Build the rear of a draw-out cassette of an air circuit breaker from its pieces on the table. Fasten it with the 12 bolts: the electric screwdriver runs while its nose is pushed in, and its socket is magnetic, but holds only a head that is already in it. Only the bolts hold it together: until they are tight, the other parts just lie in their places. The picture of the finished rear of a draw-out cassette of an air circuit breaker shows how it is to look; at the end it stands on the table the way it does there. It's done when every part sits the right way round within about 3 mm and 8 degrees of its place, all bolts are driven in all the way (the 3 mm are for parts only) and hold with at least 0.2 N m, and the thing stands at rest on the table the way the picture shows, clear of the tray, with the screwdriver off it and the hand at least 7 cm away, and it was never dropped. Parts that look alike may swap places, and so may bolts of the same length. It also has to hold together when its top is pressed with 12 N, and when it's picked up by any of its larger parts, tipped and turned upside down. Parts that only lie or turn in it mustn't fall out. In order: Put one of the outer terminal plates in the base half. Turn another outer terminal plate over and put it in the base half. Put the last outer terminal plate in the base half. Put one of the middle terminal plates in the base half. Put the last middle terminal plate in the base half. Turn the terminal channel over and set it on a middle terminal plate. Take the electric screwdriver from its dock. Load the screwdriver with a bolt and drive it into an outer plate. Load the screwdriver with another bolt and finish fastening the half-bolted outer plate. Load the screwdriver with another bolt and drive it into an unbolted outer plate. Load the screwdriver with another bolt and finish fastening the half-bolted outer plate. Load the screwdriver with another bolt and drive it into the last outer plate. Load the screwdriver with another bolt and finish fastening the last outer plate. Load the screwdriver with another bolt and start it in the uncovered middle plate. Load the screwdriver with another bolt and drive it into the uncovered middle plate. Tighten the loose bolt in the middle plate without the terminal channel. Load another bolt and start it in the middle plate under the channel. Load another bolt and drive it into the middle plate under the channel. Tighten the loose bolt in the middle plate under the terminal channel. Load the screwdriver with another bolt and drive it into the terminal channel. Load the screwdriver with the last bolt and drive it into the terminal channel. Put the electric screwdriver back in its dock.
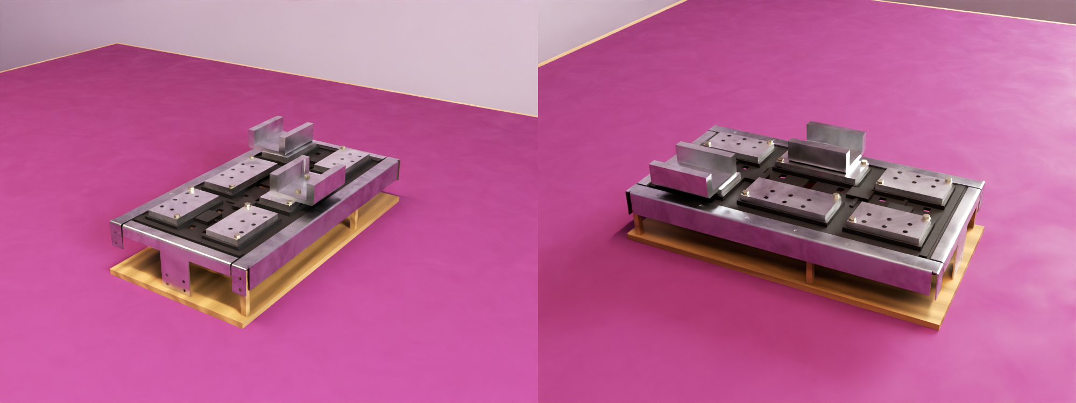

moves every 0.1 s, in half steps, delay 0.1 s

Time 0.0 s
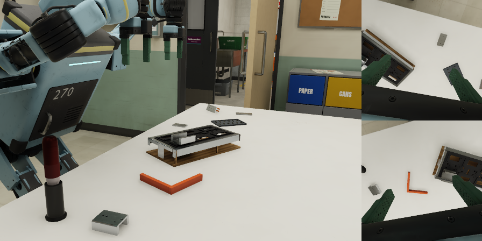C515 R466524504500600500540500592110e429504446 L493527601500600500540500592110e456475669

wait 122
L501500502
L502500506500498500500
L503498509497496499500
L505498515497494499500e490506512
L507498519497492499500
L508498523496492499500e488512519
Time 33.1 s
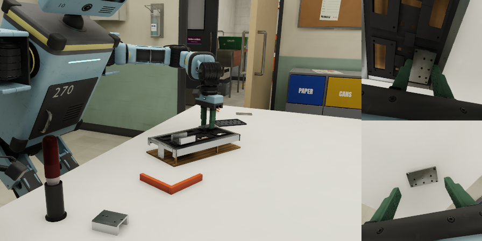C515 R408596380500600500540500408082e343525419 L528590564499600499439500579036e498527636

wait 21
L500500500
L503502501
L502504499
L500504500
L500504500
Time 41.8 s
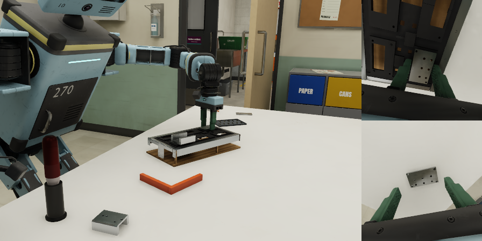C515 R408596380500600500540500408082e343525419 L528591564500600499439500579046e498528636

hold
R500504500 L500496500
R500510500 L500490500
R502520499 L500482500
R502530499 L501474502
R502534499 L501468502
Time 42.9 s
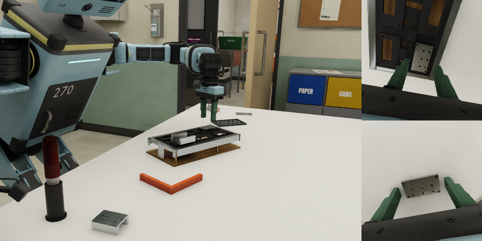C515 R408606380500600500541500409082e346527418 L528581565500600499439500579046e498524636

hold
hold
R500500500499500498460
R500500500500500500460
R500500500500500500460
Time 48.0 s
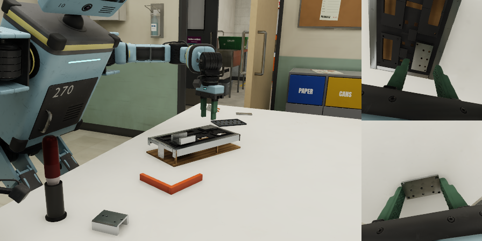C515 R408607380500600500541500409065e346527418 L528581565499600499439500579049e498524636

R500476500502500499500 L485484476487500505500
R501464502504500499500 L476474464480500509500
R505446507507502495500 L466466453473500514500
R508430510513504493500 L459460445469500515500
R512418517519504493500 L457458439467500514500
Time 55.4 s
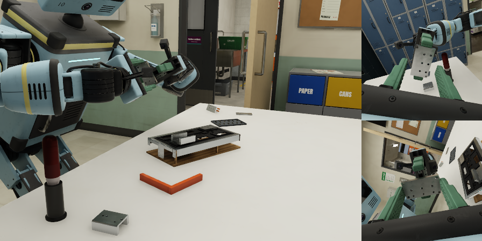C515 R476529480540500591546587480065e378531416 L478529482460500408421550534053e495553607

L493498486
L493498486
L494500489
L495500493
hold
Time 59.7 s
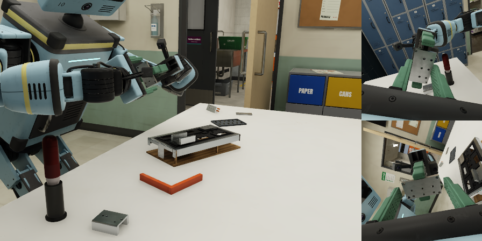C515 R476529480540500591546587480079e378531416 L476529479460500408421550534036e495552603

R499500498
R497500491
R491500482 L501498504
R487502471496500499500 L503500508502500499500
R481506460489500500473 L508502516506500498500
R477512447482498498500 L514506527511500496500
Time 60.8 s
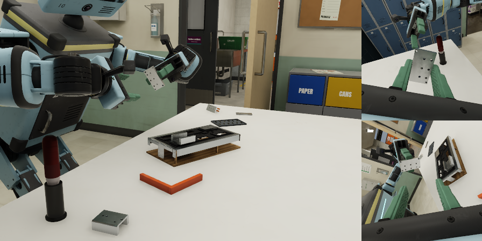C515 R468536458539526589549576457052e370526415 L481534492462525411425548546036e499541614

R478538432463494498500 L513536553534500483500
R478538432464494500500 L513538553534500483500
R480538431464492500500 L512542551535500485500e502452523
R480540431464490500500 L513542548535500485500
R477542430464490500500 L514544550534500483500
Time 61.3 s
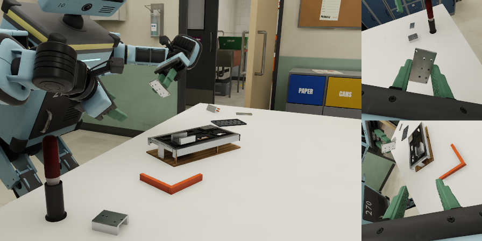C515 R462546439534553578554557438052e369524415 L484544506467557425431541560036e501528623

R477542430465488502500 L512546551534500483500
R477542430465488502500 L510546547535500485500
R480544431465488502500e508490499 L510548545535500485500
R479546429465486504500 L510548545534500483500
R479544429465486504500 L510548545534500483500
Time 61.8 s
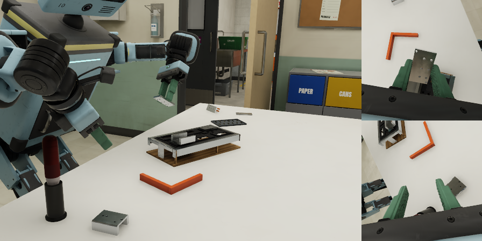C515 R456558419526576560561535429052e371522415 L487557519477582448436528572036e501520625

R477546430465486504500 L508548542534500483500e498474484
R478548432466484506500e509500501 L508552540534498483500
R481546435466484506500 L508554535534498483500e501482472
R480552437467484508500 L508558533535500485500
R482544436469484507500 L507546525533500484500
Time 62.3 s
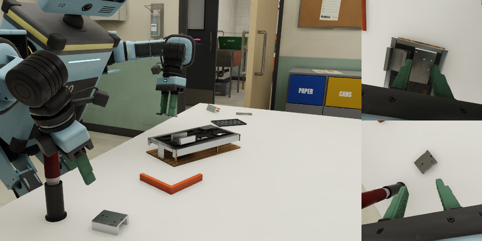C515 R451570401515592536570515431052e374522415 L489571530491597477438512578036e501516621

R480554439469484509500 L504552522529500487500
R482558443468484511500 L503552516522500490500
R484558448470484511500 L501550510514500493500
R487558458474484509500 L500542506507500495500
R490558467479488507500 L499532504
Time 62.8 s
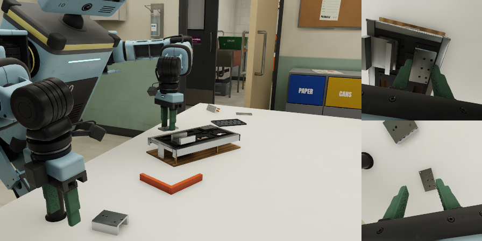C515 R446585385504599510580503440052e376524416 L490585535500600498439501579036e501516611

R497550480485492505500 L499520503
R499538490491496503500 L500512500500500500500
R499524496
R499514498
R500506500
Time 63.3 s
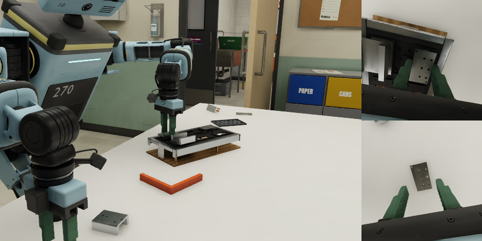C515 R445596381500600500583500444052e378528416 L490589535500600499439501579036e501519611

hold
hold
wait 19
L500502500
L502506499503498501500
L501508497
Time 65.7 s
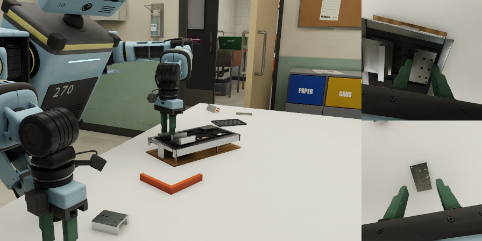C515 R445596381500600500583500444052e378528416 L490590535500600499439501579036e501519611

L499506498
L499506498
R500500500 L500506500
L502504499
hold
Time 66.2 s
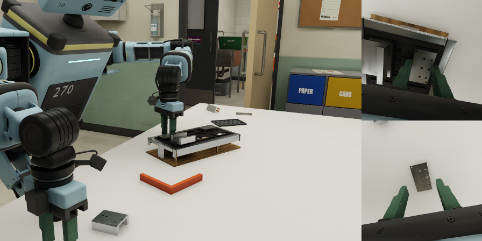C515 R445596381500600500583500444052e378528416 L490591535500600500438500579036e501520609

hold
L499502498
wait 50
L499502498500500500515
L499502498500500500510
hold
hold
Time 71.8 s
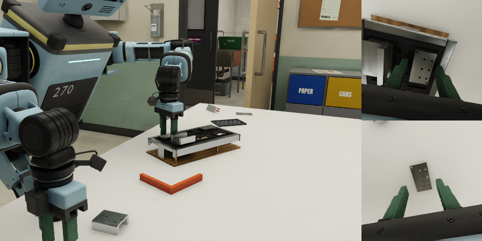C515 R445596381500600500583500444052e378528416 L490592534500600500439500579046e501520609

R500504500 L501498502
R500510500 L501492502
R500518500 L500484500
R501530502 L499474498e499480503
R501536502498498501500 L499468498
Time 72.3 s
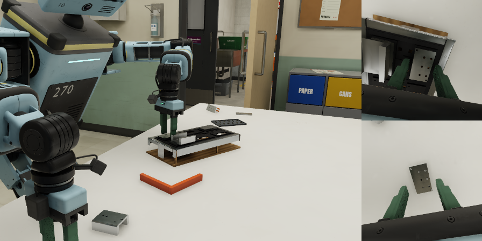C515 R445599381500600500583500444052e379529416 L490589535500600500438500579046e501520610

R503534501 L500466500
R501530502 L499470503
R500518500 L500476500
R498510501 L502486499
R500504500
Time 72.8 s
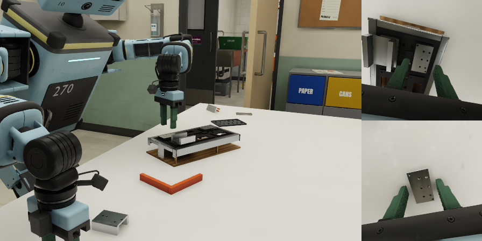C515 R446607381500600499583500445052e380531417 L490581535500600500439500579046e501515610

hold
R500502500500500500460
R500502500500500500460
R500502500500500500460
R500502500500500500464
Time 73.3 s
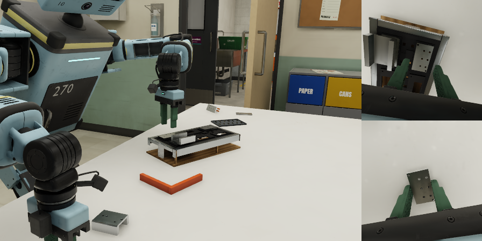C515 R446607381500600499583500445036e380532417 L490581535500600500439500579046e501514610

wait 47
R500500500
R500496500 L500498500
R500490500 L500496500
R502478499 L500492500
R502466499 L501492502
R499452498 L500492500
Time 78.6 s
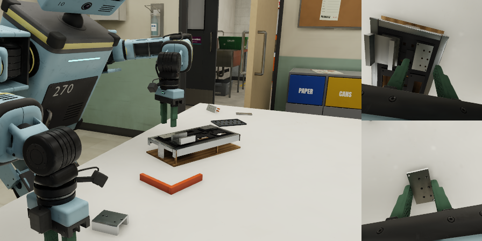C515 R446604381500600499583500445036e380531417 L490580535500600500439500579046e501514610

R499442498 L500494500
R500434500
R500428500
R500430500
R500440500
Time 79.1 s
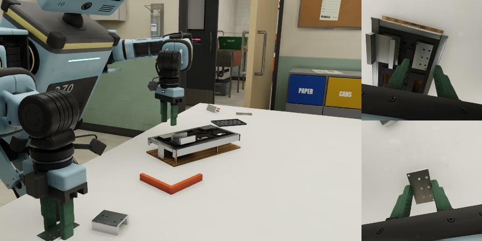C515 R446587381500600499583500445036e377525416 L490579535500600500439500579046e501513611

R500458500
R500474500
hold
R500496500
hold
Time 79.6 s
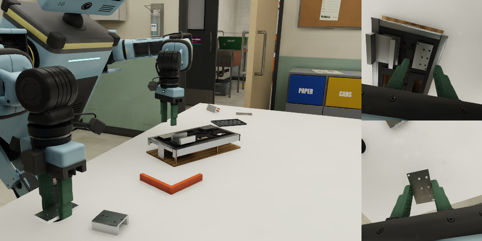C515 R446579381500600500583500445036e377522416 L490579535500600500439500579046e501513611

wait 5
B501502500
B503506500
B505511500
L503500501 B507516500
B510522500
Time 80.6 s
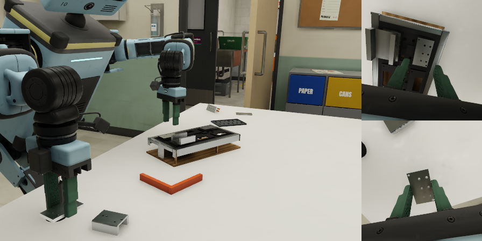C515 R448579383500600500583500445036e379522418 L493579537500600500439500579046e503513612

B512526501
B513530501
B515533500
B516535500
B516536500
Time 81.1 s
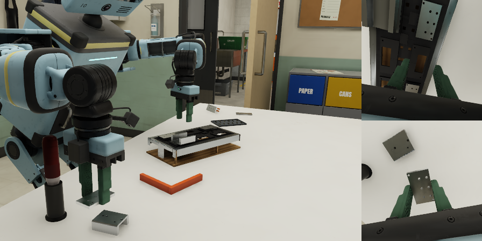C515 R461579395500600500583500445036e391522428 L505579549500600500438500579046e514513623

B516536501
B516535501
B515534500
B514532500
B513528500
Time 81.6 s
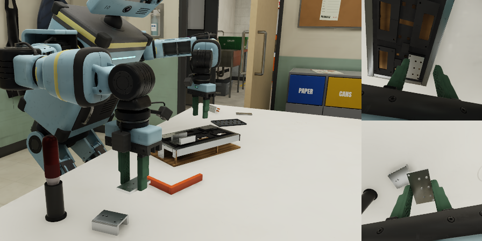C515 R477579410500600499583500445036e407522443 L521579563500600500438500579046e530513638

B511524501
L499500498 B509520500
B507515500
B505510500
hold
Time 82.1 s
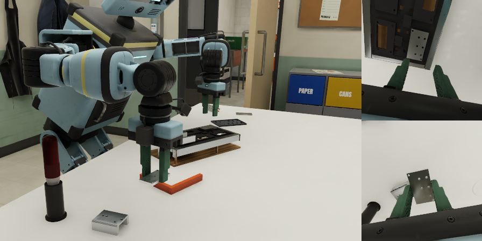C515 R486578418500600499584500445036e417522452 L530579572499600500438500579046e540513647

hold
hold
hold
hold
hold
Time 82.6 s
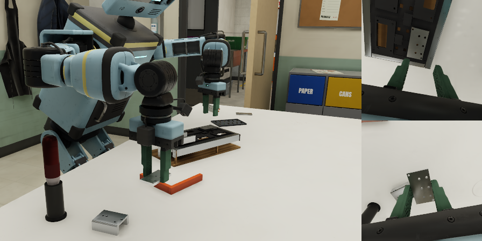C515 R487579418500600500583500445036e418522453 L531579572500600500438500579046e541513648

hold
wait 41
R502498506 L500500506500500500540
R506498517 L502498518499500503540
R512496534500502500500 L506498536498502505540
R521492552500504500500 L511498555496502508537
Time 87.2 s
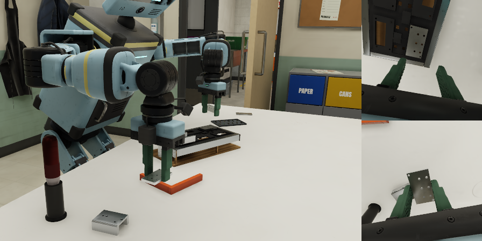C515 R487579420500600499583500445036e418522453 L531579573499600500438500579065e541514650

R532490571500506500500 L514498576495502510500
R540490588500506500500 L515498595494504513500
R541490598500506500500 L516496605494504513500
R542488600502508499500 L518496604494504513500e469506615
R541488598502508499500e534492505 L518494604493504515500
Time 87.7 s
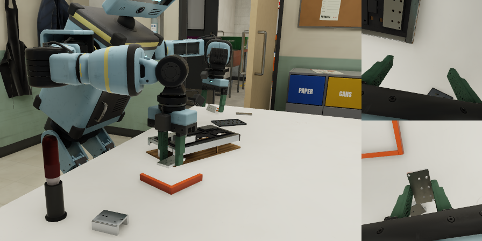C515 R496576440500600499581499441036e420522453 L534578595490599495441498580102e538517675

R543494597501506502500 L518494604493504515500
R544496599500506500500 L520496603494504513500
R541500598500506500500 L517502602494504513500
R541496598502508499500e553494513 L517498600492504513500
R541496598502508499500 L515498603495504515500
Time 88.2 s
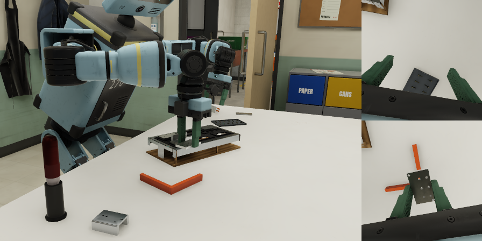C515 R507575467500600499576499435036e431522455 L538577623477597488444497583102e524519702

R541492598500506500500 L515498603494504513500e444506558
R544490599500506500500 L515498603492504513500
R543496602500508500500 L515502603492504513500
R540500600500508500500 L517504602494504513500
R540498600502506499500 L518500604494504513500
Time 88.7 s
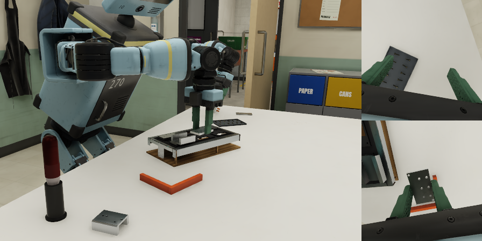C515 R517574494499600499572500430036e448520462 L542577651464592481448497585102e509521718

R538500601502506499500 L516500605492504513500
R538500601500508500500 L514502603492504513500
R540498600500508500500 L511504602491504512500
R539502598500506500500 L511508602491504512500
R539508597500506500500 L511518602494504513500
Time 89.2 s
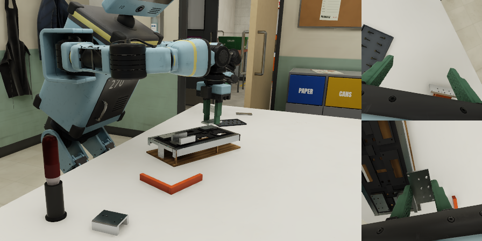C515 R528573522499600499567500425036e466520476 L545577680453585475451498587102e500522723

R539516592500506500500 L508528593494504513500
R538526584502506499500 L504536577493504511500
R532534571501506497500 L500540559496504508500
R523542553499504498500e529516545 L496542536498502505500
R515544535 L495536515499502503500
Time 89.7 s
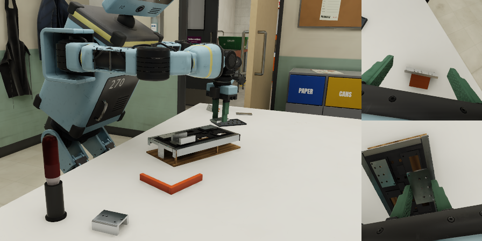C515 R537579546499600499562500422036e480523494 L546585703444577471454500589102e502524722

R506540517500502500500 L495524504
R501530504 L497512499
R499522498
R500512500
R500504500
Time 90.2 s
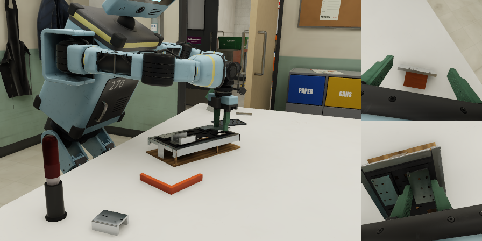C515 R539589550499600499561500421036e483528499 L545590705442576471455500589102e503526722

hold
hold
R500500500
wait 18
R500502500502500499500
R501504502501498497500
R501506502
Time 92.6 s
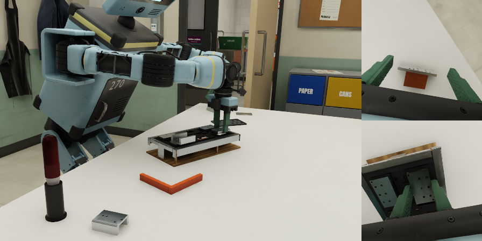C515 R539590551499600500561500421036e483528498 L545590705442577471455500589102e503526722

R499506503
R500506500
R500506500
hold
hold
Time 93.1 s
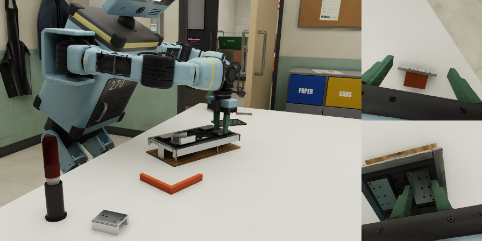C515 R539591551500600500562500421036e483529498 L545590705442577471455500589102e503526722

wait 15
R500500500
R500502500
R499504498
hold
hold
R500502500
R500502500502500499500
hold
hold
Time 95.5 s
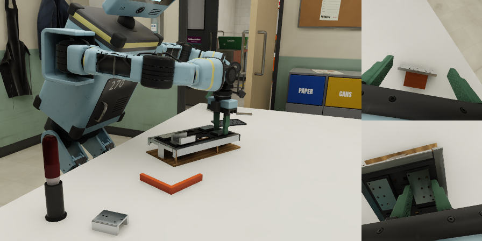C515 R539592551500600500562500421036e483530498 L545590705442577471455500589102e503526722

hold
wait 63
R500502500500500500515
R500502500500500500510
hold
hold
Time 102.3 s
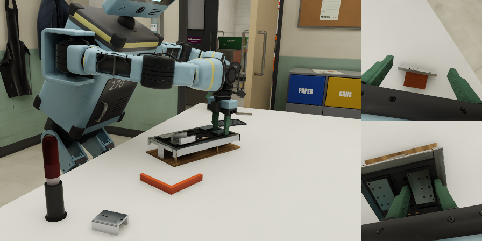C515 R539592551500600500562500421046e483530498 L545590705442577471455500589102e503526722

L500502500
R502496499 L500508500
R501488497 L501516497
R500476500 L501526496
R498470501 L498534494
R498466501 L496538495500498500500
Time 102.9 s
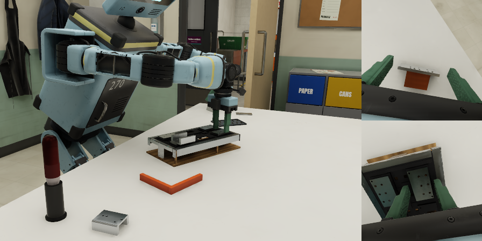C515 R539588551500600500562500421046e482528498 L545595704442576471455500589102e504527721

R499466498 L494540496
R500474500 L490534495
R501484502 L490526495
L493518498500500500500
L496512499
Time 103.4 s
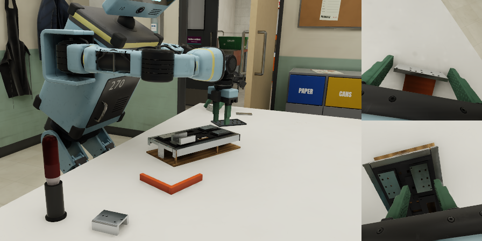C515 R539582551500600500562500421046e482525497 L543603703443576470454500589102e505529720

hold
hold
R500500500 L500500500500500500460
L500500500500500500460
L500500500500500500460
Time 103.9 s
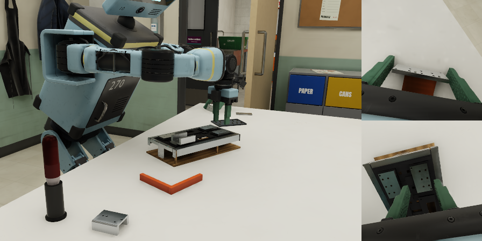C515 R539582551500600500562500421046e483524498 L543605703442576470454500589091e505529720

L500500500500500500460
L500500500500500500490
L500500500500500500490
L500500500500500500490
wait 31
R500498500502502499507 L500498500
R501494504504504499500 L500492500
R501488508509506497500 L499480498
R502480512518510496500 L501464496500498500500
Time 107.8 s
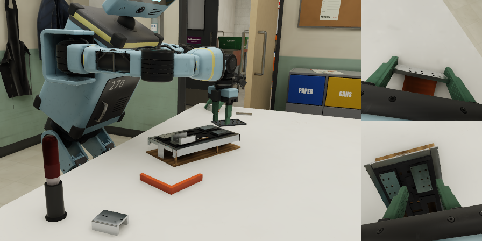C515 R539581551501600502560501420053e482524497 L543604703442576470454500589086e505529720

R503474514523514494500 L500448487499496498500
R502468518528516494500 L498438471497490497500
R504464522530516494500 L497436450494486496500
R504464522532518495500 L495436434494482496500
R504466522532518495500 L496438418494478494500
